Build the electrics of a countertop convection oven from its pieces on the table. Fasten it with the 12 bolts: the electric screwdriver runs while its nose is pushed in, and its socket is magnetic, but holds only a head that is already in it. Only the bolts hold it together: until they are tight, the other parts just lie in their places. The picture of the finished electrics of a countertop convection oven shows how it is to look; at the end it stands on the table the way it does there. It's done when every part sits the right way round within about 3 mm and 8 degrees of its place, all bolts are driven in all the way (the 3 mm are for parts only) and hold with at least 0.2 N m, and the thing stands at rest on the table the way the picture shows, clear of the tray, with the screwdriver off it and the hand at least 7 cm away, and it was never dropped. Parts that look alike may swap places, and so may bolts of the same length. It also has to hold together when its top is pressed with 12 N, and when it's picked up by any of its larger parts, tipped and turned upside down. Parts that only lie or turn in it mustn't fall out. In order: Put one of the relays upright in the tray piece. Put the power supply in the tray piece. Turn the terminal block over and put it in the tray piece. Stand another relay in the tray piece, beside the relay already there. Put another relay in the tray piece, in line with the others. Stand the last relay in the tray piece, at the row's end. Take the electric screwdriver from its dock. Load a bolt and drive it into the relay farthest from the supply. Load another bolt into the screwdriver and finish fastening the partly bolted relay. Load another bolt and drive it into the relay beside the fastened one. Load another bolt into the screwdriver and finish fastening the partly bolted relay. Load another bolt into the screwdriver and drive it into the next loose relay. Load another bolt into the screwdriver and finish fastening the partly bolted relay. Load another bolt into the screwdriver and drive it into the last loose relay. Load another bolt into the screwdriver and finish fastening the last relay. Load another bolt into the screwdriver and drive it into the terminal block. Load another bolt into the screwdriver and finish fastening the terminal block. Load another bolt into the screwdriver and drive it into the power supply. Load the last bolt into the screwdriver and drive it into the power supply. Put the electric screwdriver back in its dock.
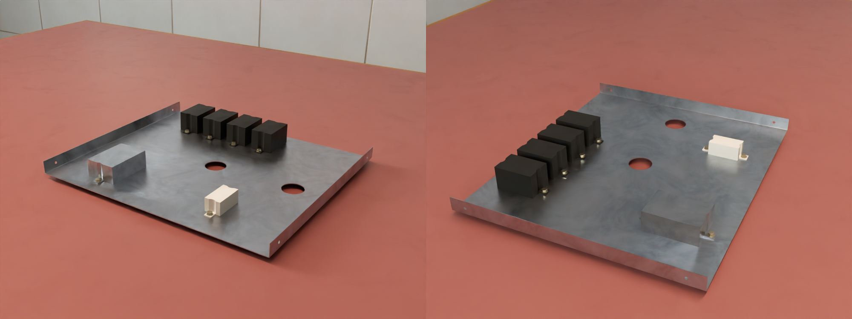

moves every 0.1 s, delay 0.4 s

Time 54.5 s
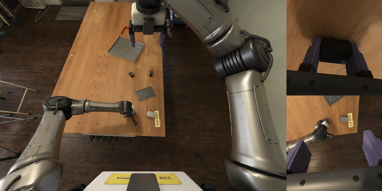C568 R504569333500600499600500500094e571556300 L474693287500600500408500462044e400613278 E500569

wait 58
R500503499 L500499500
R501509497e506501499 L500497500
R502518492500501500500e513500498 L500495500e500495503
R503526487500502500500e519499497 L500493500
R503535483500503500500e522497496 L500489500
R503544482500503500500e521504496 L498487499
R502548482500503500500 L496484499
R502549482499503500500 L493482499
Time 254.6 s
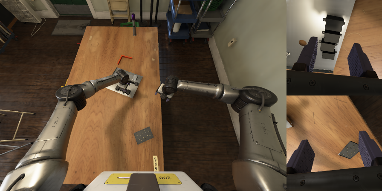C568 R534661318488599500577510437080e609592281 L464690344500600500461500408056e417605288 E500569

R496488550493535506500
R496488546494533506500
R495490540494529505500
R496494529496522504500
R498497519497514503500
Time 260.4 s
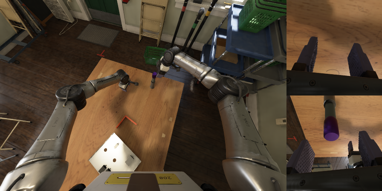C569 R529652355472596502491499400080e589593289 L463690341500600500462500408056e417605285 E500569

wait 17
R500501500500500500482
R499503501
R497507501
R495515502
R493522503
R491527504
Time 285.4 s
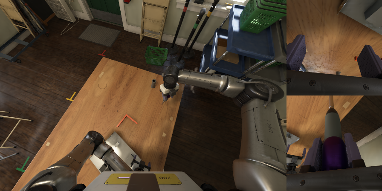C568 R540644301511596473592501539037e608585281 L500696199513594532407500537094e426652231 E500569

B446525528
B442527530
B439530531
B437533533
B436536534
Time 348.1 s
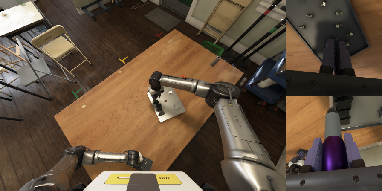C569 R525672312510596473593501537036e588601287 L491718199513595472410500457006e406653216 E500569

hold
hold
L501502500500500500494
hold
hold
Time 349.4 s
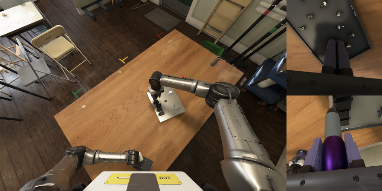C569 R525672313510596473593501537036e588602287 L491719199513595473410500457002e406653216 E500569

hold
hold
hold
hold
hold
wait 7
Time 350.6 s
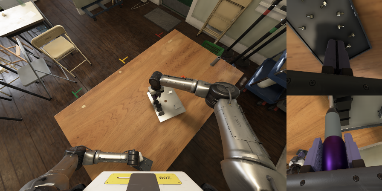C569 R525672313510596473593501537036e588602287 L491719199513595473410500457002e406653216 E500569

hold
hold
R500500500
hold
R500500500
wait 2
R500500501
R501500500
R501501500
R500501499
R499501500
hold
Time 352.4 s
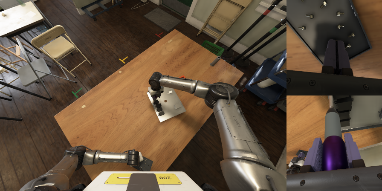C569 R525674313510596473593501537036e587602287 L491719199513595472410500457002e406653216 E500569

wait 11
R501499499
hold
hold
R500500500
hold
hold
hold
hold
hold
hold
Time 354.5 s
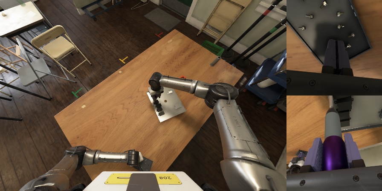C569 R525674312510596473593501537036e588602287 L491719199513595472410500457002e406653216 E500569

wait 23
R500500500
R500502500
R500504500
R501505500
hold
R501504500
R500504499
R500504499
R500504499
R501505499
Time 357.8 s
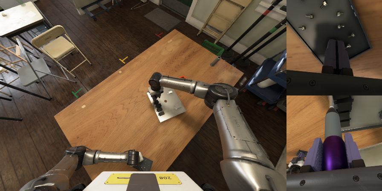C569 R525674313510596473593501537036e587603287 L491719199513595472410500457002e406653216 E500569

hold
hold
R500505499
hold
hold
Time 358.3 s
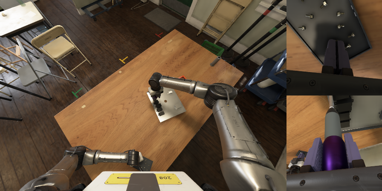C569 R525675313510596473593501537036e587603287 L491719199513595472410500457002e406653216 E500569

hold
R501505498
hold
hold
R500506499
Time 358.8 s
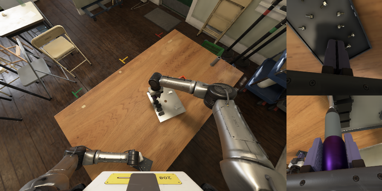C569 R525675313510596473593501537036e587603287 L491719199513595472410500457002e406653216 E500569

hold
hold
R501505498
hold
hold
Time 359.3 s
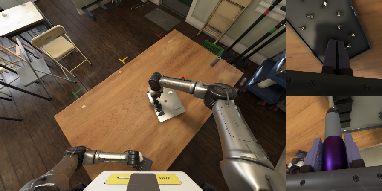C569 R525675313510596472593501537036e587603287 L491719199513595472410500457002e406653216 E500569

R500505498
hold
R500506499
hold
hold
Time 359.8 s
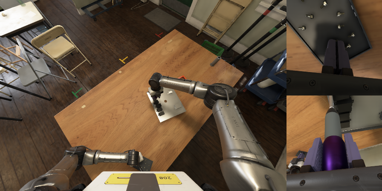C569 R525675313510596473593501537036e587604287 L491719199513595472410500457002e406653216 E500569

R501505498
hold
hold
hold
R500506499
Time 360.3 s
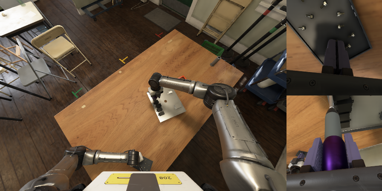C569 R525676313510596472593501537036e587604287 L491719199513595472410500457002e406653216 E500569

hold
hold
hold
R501505498
hold
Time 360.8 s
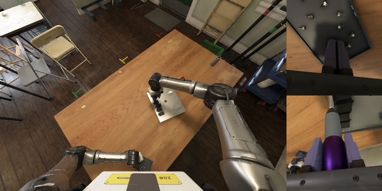C569 R525676313510596472593501537036e586604287 L491719199513595472410500457002e406653216 E500569

hold
Re495569461
hold
hold
R504507499
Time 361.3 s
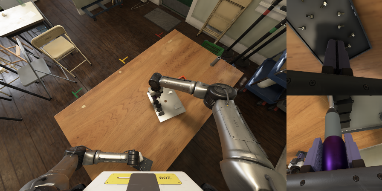C569 R525676313510596473593501537036e587604287 L491719199513595472410500457002e406653216 E500569

R501506499
hold
hold
hold
hold
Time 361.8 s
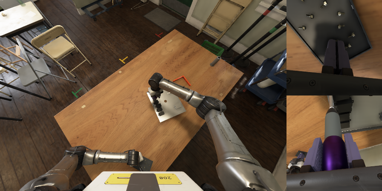C569 R525676313510596472593501537036e585620277 L491719199513595472410500457002e406653216 E500569

hold
hold
hold
hold
hold
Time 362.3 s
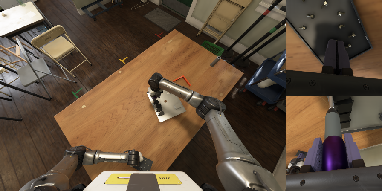C569 R525676313510596473593501538036e585620277 L491719199513595473410500457002e406653216 E500569

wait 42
L499501499
R500505498 L499498499
R500504498 L499494499
R500502498 L500487503499496501500
R500500498 L501483508497491501500
R500498499 L504485518494482502500
R500495499 L506488527491474504500
R500492499 L508493537488467506500
R500487499 L508496543486462507500
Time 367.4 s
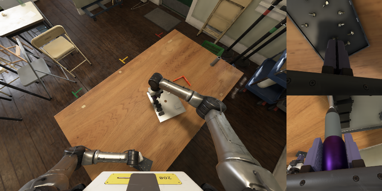C569 R525675313510596473593501538036e586620277 L491714200514595472413498451002e405652216 E500569

R500482500499501500500 L508498545484460509500
R500480499500502500500 L508498544483460510500
R502480496501506500500 L508498542482461511500
R503480492503511499500e514490500 L507498542481461512500
R503483487505518499500e520489498 L509497540481462513500
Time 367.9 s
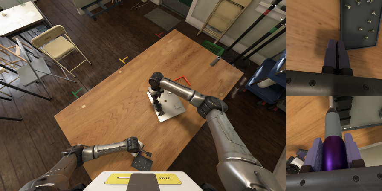C569 R525670312510596473593501537036e587619278 L495711219524589462456475414002e406653217 E500569

R502486482506525500500 L510496539480462513500
R502489477505531501500 L511496538479463514500
R502489474505534501500 L509497537478463514500
R502489474504535501500 L509497538478464514500
R502489474503536502500e519509481 L509498538477465514500
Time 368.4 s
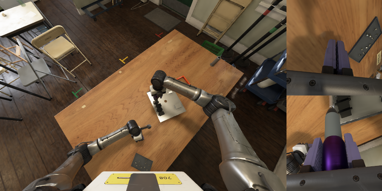C569 R526661305503598478600498507036e595616276 L500709243537580452534441427002e415656219 E500569

R502490474501537502500 L511497538476466514500
R502490474500537503500 L511496538476466514500
R502490474499537504500 L509496538475466515500
R502490475498537504500 L507498537474466514500
R503491476496536504500 L508498537473466514500
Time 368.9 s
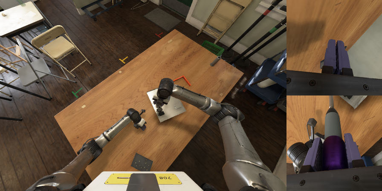C569 R527656293491598485587501451036e605621266 L504708260548570448575436484002e428657225 E500569

R502493479495532504500 L508498535473466514500
R499495486496526504500 L509498533474468513500
R494497494497519503500 L510499529476471511500
R489499503498512502500 L513499521480478508500
R487501509499506501500 L516499511486484506500
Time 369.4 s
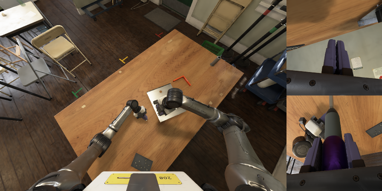C569 R528651280477597491540501408036e612627254 L508706280563560451575468558002e440656234 E500569

R487502512 L517500500493491504500
R490502510 L516500493
R492501507 L514500493
R495500505 L510500495
R498499504
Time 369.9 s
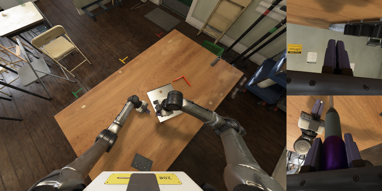C569 R523651281473596493521499402036e607631254 L515705288572555458551500586002e448655238 E500569

L501500499
hold
R500499500
hold
hold
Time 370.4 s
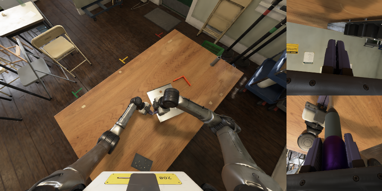C569 R521652284473596493521499402036e605631255 L520705286572555458551500586002e451655236 E500569

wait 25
R500501501
R500503502
R499505503
R498505503
R498504502 L500499500
R499502502
R500501501 L500500500499500500500
R500501500
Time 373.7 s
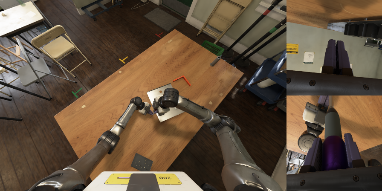C569 R520654285473596493521499402036e604632255 L520705286572555458551500586002e451655236 E500569

R500502500
hold
R500500501
hold
hold
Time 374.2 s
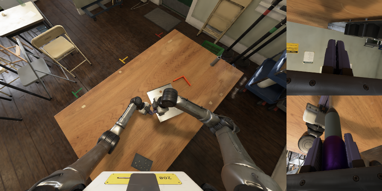C569 R520655285473596493521499402036e604632255 L519705286572555458551500586002e451655236 E500569

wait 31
R499499501
Re501497502
hold
R500500501501496500500
R500500500501491500500
R500500499501483500500
R500499499501475500500
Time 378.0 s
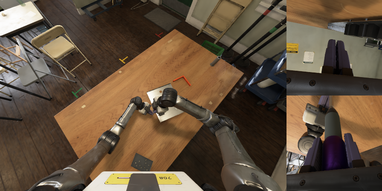C569 R520655285473596492521498402036e604632256 L519705286572555458551500586002e451655236 E500569

R501499499500468500500
R501500498500464500500
R502500498500463500500
R502499498501462500500
R502499499500462500500
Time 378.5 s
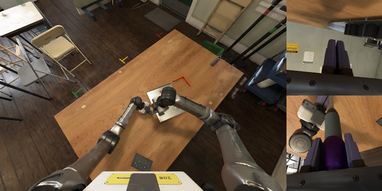C569 R520656285477596484554498416036e603629260 L520705286572555458550500586001e451655236 E500569

R502499500500462500500e494487517
R502499500500462500500e496478522
R502499500500462500500
R502499500500464500500e494478520
R501499499500467500500e494477520
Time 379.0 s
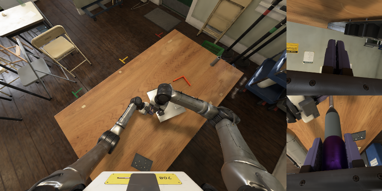C569 R521656284490596473592499462036e600623268 L520705286572555458551500586001e451655236 E500569

R501499500500474500500
R501499502500481500500
R500500501500489500500
hold
hold
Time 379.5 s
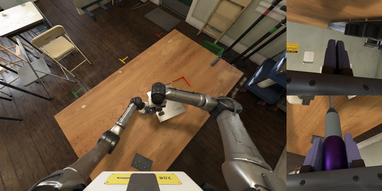C569 R522656284508596473596500528036e598612277 L520705286572555458550500586002e451655236 E500569

R500499501500500500500
hold
hold
hold
hold
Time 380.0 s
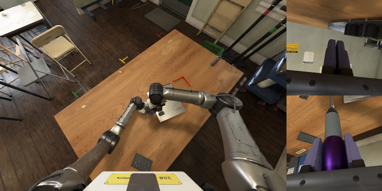C569 R522656284510596473593500537036e597612278 L520705286572555458551500586002e451655236 E500569

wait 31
L500500500500500500514
hold
hold
hold
hold
R501499499 L498500502
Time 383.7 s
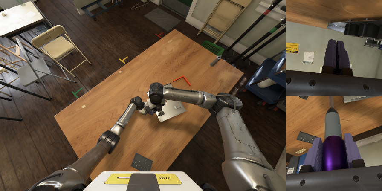C569 R522656284511596473593500537036e596612278 L519705286572555458551500586008e451655236 E500569

R502498498 L494500503
R504496496 L488500504502501500500
R505494495 L483500503503503500493
R508494496 L480500494506508500500
R510495499 L480501483511514501500
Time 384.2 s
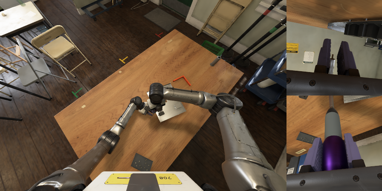C569 R522656284510596473593500537036e597612278 L519705286572555457551500586016e450655237 E500569

R511497504 L483503468516521502500
R511498510 L486504456519525502500
R511501519 L488504450520526502500
R511504525 L488503450521525502500
R510506530 L487502450521524502500
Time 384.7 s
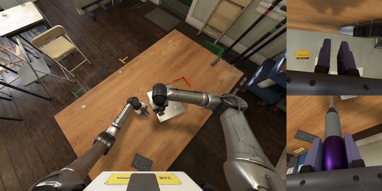C569 R527654283510596473593500537036e601610277 L509706278560565453570486570007e442657232 E500569

R510507533 L486503451520522503500
R509507534e497493506 L486504451519520503500
R508507534 L488503451518518503500
R508507532 L488501451517516504500
R509507530 L488500453517515504500
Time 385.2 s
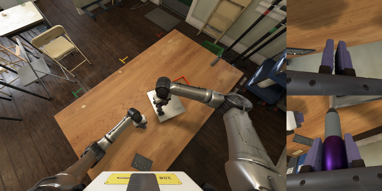C569 R532656296510596473593501537036e603608277 L502707254539582459591472530007e427659216 E500569

R509508527 L487500453516514505500
R506509524 L487499453516512505500
R504508518 L487499453515511506500
R503507512 L486499452513510508500
R502505507 L488501454512509509500
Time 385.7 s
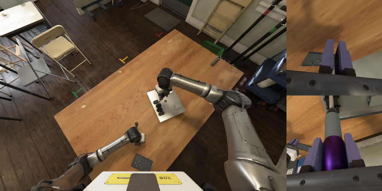C569 R537660312510596473593501537036e600606280 L496708229523595478597475494007e413656201 E500569

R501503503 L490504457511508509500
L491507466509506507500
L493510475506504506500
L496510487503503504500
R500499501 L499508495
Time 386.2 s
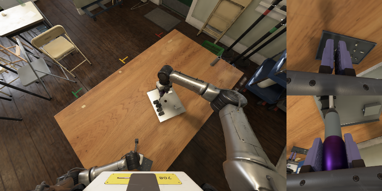C569 R538664318510596473593501537036e597607281 L489708205508600499596492472007e407652186 E500569

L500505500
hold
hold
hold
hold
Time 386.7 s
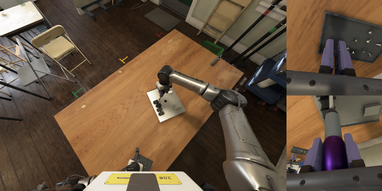C569 R538664318510596473593501537036e597607281 L487712198502600505595500468007e407651181 E500569

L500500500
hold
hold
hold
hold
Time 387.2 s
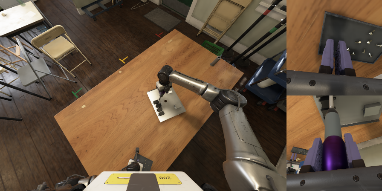C569 R538664318510596473593501537036e597607281 L488712198502600504595499468007e408651181 E500569

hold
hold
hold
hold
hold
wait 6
